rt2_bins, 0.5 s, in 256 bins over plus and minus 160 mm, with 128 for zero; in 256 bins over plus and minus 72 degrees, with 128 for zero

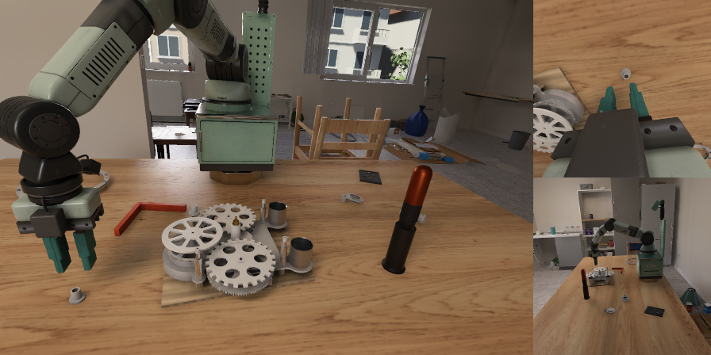R 536 -289 836, 0 1 -100, 5 -100 -1, 28. Camera 930 -52 1158, -90 16 -40, 15 99 6

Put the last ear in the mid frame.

0 132 123 100 128 128 132 180
